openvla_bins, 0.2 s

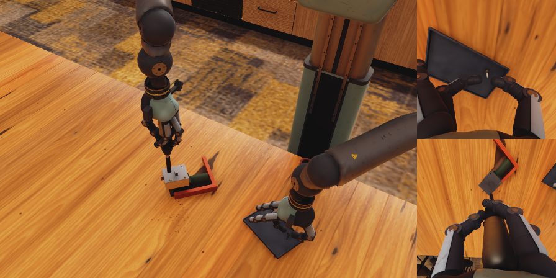R -122 -5 1003, -2 72 70, 89 33 -31, 25, tips 0 -9 144, 23 2 146, 0 34 146, -23 -1 145. L 217 257 1038, -5 71 71, 85 40 -35, 14, tips 0 16 129, 23 -102 129, 0 -15 131, -23 -103 129. Base. Camera 1679, 0 -73 -69

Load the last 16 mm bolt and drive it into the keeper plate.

128 128 128 128 128 128 21 128 128 128 128 128 128 128 128 128 128 128 128 128 131 131 128 132 129 6 128 124 126 128 132 132 128 134 125 128 132 132 128 128 128
